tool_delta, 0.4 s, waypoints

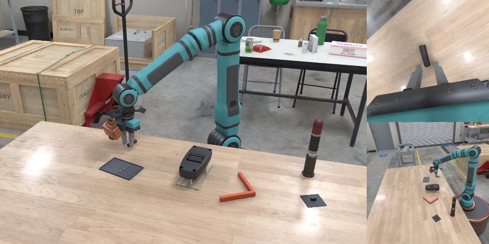R -233 764 1331, 0 100 0, 83 0 -56, 30. Camera 787, 1 44 90, 100 -1 0

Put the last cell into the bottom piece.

R500499503500500500470
